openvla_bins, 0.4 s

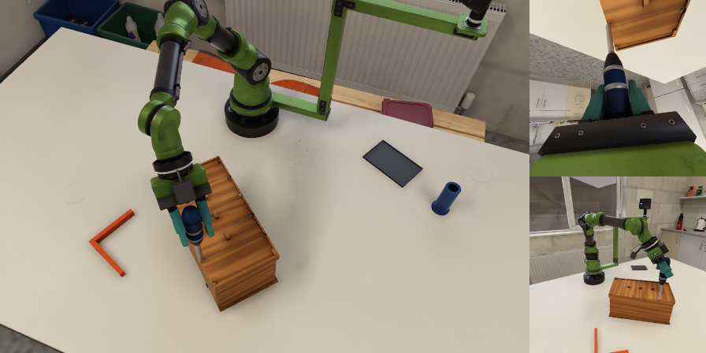R -128 106 804, 24 92 32, 91 -32 25, 38. Camera 1014, 1 -58 -82

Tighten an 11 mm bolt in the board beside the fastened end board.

128 128 128 128 128 128 77
